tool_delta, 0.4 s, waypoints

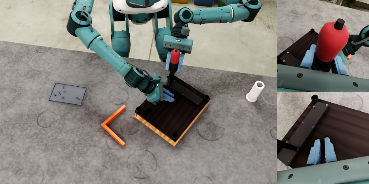R 140 1004 617, 73 69 0, 0 0 -100, 11. L 138 868 665, -19 49 -85, -97 1 23, 34. Base. Camera 1830, 0 84 54, 100 0 0

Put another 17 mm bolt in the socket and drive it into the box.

R496499503500499500499 L492500505501500499476 B500500500
